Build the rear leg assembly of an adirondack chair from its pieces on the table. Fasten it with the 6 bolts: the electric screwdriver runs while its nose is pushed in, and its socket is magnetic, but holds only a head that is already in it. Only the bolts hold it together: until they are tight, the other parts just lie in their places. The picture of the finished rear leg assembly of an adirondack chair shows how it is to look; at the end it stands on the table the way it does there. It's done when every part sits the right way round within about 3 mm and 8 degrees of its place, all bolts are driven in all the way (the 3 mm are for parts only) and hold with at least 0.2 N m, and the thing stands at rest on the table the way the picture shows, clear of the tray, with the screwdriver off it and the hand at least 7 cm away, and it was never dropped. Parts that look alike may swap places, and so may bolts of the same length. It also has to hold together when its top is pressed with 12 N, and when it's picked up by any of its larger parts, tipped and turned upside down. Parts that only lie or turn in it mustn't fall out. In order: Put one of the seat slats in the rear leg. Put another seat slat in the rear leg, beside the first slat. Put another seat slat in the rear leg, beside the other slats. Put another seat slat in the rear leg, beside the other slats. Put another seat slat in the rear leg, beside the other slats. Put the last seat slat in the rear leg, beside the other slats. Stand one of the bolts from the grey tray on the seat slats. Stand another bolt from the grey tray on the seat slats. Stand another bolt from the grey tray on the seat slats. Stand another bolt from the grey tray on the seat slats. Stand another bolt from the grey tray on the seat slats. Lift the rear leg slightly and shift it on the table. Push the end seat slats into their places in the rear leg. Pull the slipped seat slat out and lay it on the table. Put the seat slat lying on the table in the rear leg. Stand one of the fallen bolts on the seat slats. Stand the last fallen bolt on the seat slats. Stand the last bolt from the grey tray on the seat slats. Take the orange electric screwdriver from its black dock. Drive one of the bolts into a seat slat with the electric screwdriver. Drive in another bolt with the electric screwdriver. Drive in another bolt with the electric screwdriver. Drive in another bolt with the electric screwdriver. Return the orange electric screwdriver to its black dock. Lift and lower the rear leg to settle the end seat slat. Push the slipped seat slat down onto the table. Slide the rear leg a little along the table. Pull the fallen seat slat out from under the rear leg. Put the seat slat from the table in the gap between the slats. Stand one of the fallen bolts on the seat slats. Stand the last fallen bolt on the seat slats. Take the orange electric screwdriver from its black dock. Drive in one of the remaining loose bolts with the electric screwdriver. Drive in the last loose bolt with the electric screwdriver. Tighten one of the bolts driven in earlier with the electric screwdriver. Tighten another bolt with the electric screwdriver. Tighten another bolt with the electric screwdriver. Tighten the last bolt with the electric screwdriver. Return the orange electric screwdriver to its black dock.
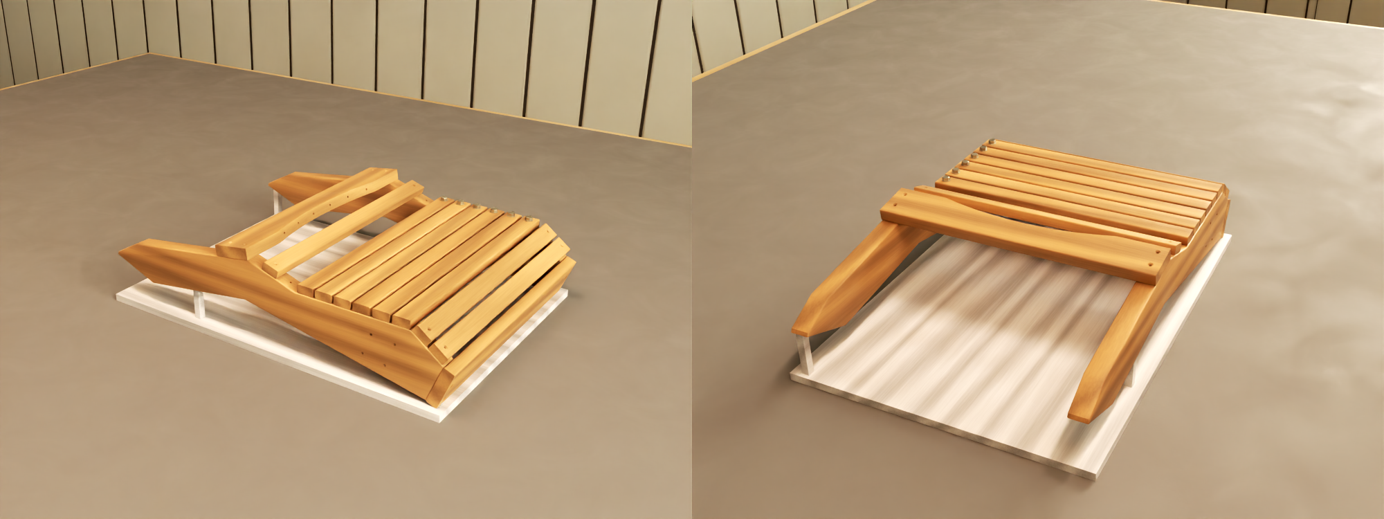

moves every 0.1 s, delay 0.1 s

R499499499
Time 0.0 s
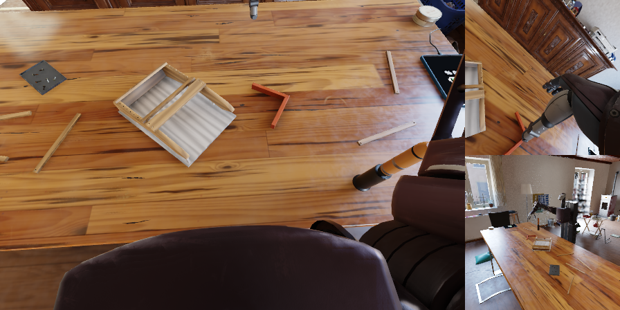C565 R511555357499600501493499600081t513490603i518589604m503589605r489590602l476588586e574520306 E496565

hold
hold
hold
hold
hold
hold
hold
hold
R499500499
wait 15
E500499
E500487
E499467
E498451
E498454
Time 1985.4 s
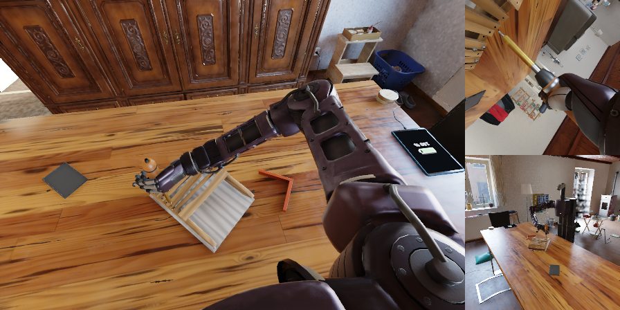C554 R443618321404510527475518405000t516559594i518563606m504535602r490550601l480575591e542567327 E476553

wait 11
Rl502502499
hold
hold
hold
hold
Rt502518485
Rm500497498
hold
hold
hold
Rl502502499
hold
hold
hold
hold
hold
hold
Rl502503499
hold
Rr500499500
Rt503520483m500494497l497499501
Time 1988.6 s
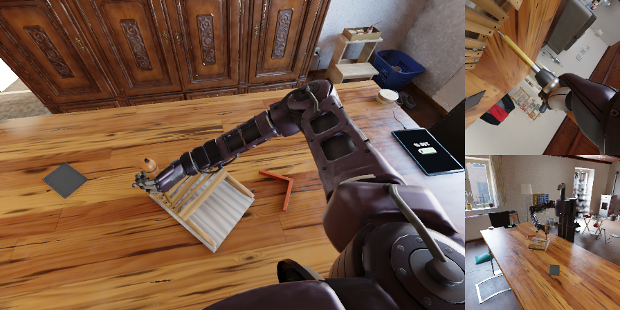C554 R443618321404510527475518405000t516559594i518563606m504535601r490551601l480577591e542567327 E476553

hold
Rr500501500
Rt502519485m500496498l505499500
hold
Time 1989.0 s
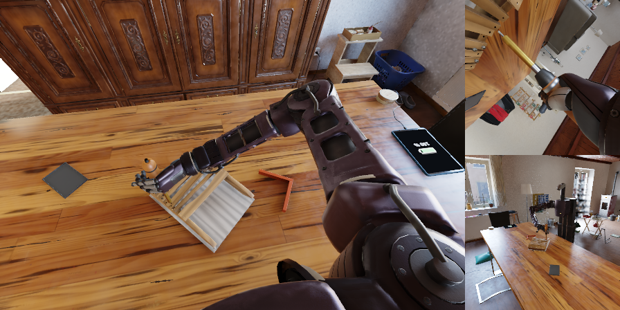C554 R443618321404510527475518405000t516559594i518563606m504534601r490551601l476576591e542567327 E476553

Rt502519484r500499500
Rr500498499l502501500
hold
Rr500501500
Rr500500501
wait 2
Rr499504501l501502500
R500500498
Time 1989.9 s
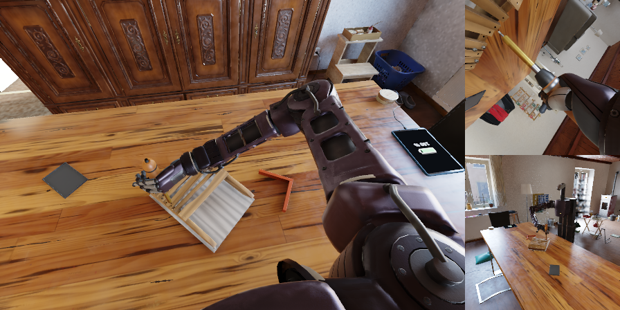C554 R443618321404510527475518405000t516559594i518563606m504535601r490550601l480575591e542567327 E476553

R501500497
R502501495t504520483m500495497r500498499l497497501
R504501494r500495498l497496502
R504502494
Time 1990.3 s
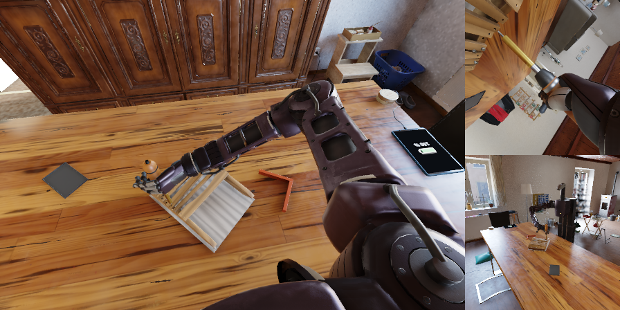C554 R444619320404510527475518405000t516559594i518563606m504534601r490553602l478574591e543567326 E476553

R503503495t502519484m500497498l504499500
R501503496r500501501l505501499
Rm500497499r500502501l505502499
R500500498r500503501l502502499
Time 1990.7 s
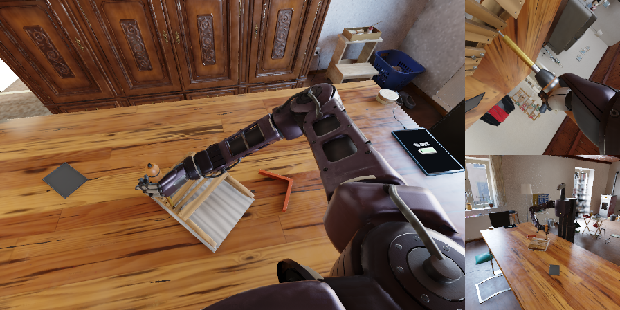C554 R445620319404510527475518405000t516559594i518563606m504535601r490550601l479573592e544568326 E476553

Rr500503501
Rm500496498r500501500
Rr500499500l500502500
hold
Rr500498499
Rr499500500l501500500
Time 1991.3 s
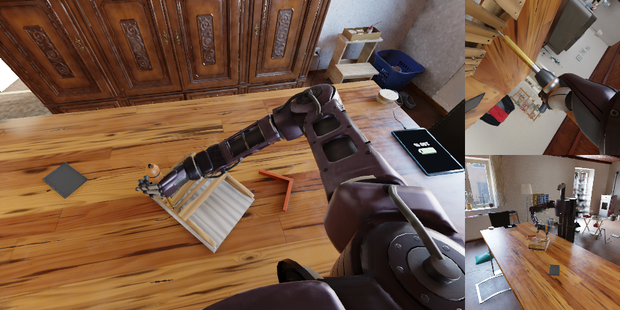C554 R445620318404510527475518405000t516559594i518563606m504535602r490551601l479574592e544568326 E476553

hold
hold
Rt503519485r500501500l501500500
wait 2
Rt502519484r500499500
Rr500498500
hold
Rr500502500
Rr500504501
Rr500503501
Rr500498499l500501500
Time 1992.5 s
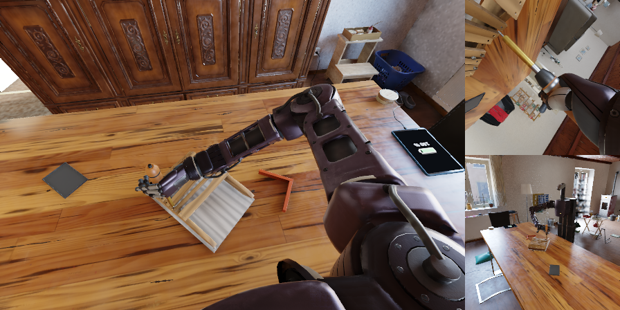C554 R445620318404510527475518405000t516559594i518563606m504535602r490552601l479575592e544568326 E476553

Rr500496499
Rr500497499
hold
Rr500503501
hold
Rt502518485r500502501
Rr500499500
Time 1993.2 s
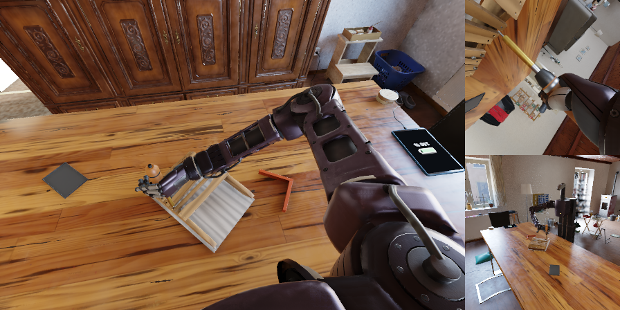C554 R445620318404510527475518405000t516559594i518563606m504535602r490552602l478576591e544568326 E476553

hold
Rr500499500
Rr499501500
Rr499502500
hold
Rt502518486r500499500
Ri500491499r500497499
hold
R499500498t503519485r500501500
R499501498r500501500
R498502499
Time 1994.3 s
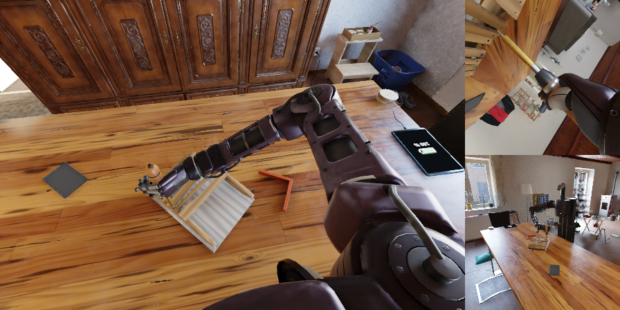C554 R445620318404510527475518405000t516559595i518563606m504535602r490550601l478576591e544569326 E476553

R499502499r500498500
R499502499
R500502499
Rr500503501
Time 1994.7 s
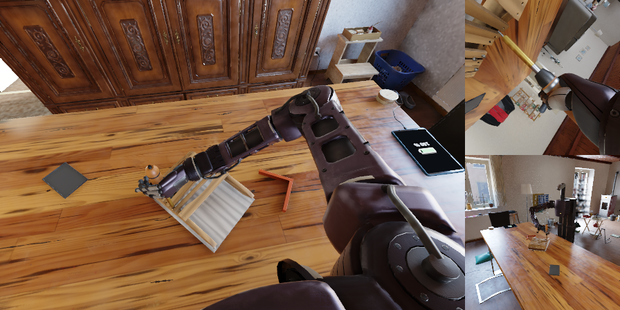C554 R445621318404510527475518405000t516559595i518563606m504535602r490550601l478576591e544569326 E476553

R499500499t502519484r500504501
R499500499
R499500500r500500499
R499500500t502518485r500497499
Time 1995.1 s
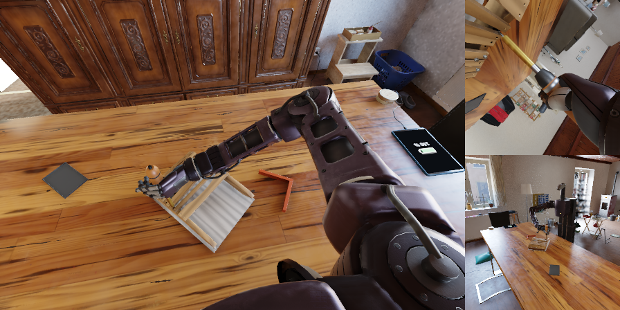C554 R445622319404510527475518405000t516559594i518563606m504535602r490553602l478576591e543569326 E476553

Rr500496498l501501500
R498500499r500496499
Rt502518486r500499500
R498500499
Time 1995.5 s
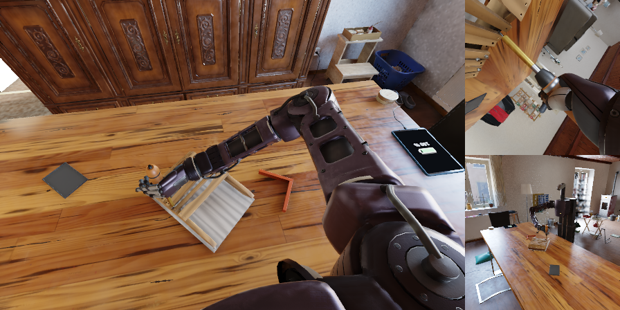C554 R444622319404510527475518405000t516559594i518563606m504535602r490550600l478576591e543570326 E476553

Rr500502501
R498499499t502519485r500503501
R498499500
Rr500501500
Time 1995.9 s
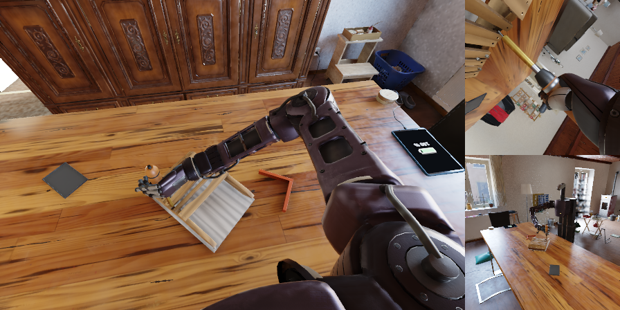C554 R444622319404510527475518405000t516559595i518563606m504535602r490551601l479576591e542570326 E476553

R499500500r500498499
hold
R499500499r500497499
Rr500499500
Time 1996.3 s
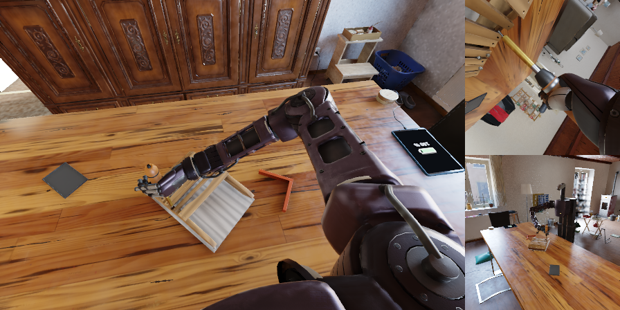C554 R444622320404510527475518405000t516559595i518563606m504535602r490551601l479576591e542570326 E476553

R498500499t503519484
Rr500502501
R498499499
Rt502518485
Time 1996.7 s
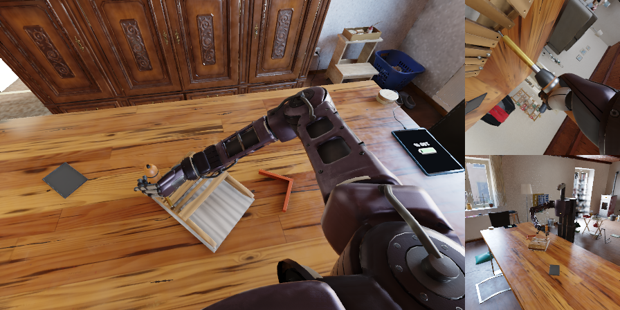C554 R443623320404510527475518405000t516559594i518563606m504535602r490551601l479576591e541570326 E476553

R499499500
hold
R498500500t502518486
hold
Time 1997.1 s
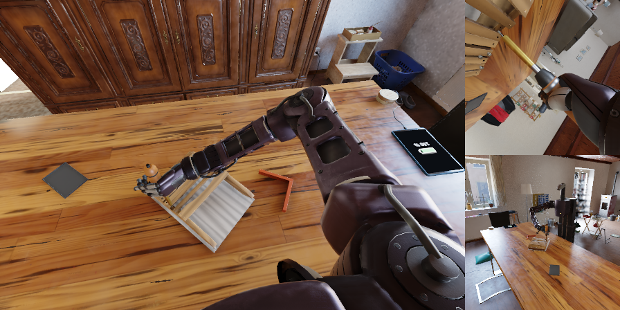C554 R443623320404510527475518405000t516559594i518563606m504535602r490551602l479576591e541570326 E476553

Rl500501500
Rt503519485
R500499499m500497498l500501500
Rl500501500
hold
Rm500497499l500501500
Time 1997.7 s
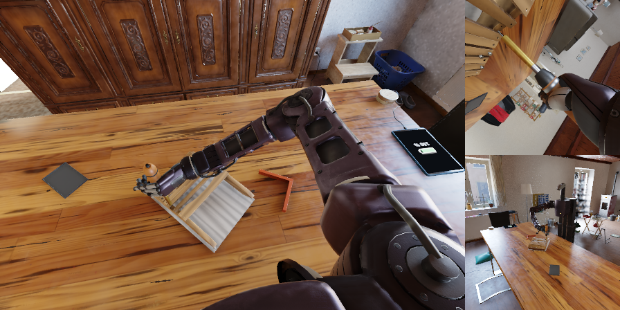C554 R443623321404510527475518405000t516559595i518563606m504535601r490551602l478577591e540570326 E476553

Rt502519484
Rl501501499
Rm500496498
Rt502518485
Rl500501500
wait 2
